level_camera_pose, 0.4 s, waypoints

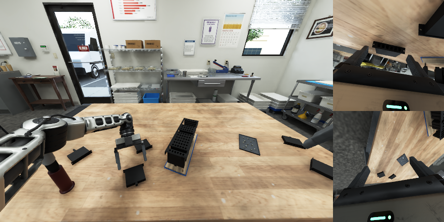R 348 185 137, 10 91 41, -61 -27 75, 110. L -156 444 350, 27 71 -65, 92 0 39, 105. Base. Camera 480, 0 45 89, 100 0 0
R587546284510591541439473575110 L461611338527571435592500539105 B500500500

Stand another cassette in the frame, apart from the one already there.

L461615337527571435592500539102
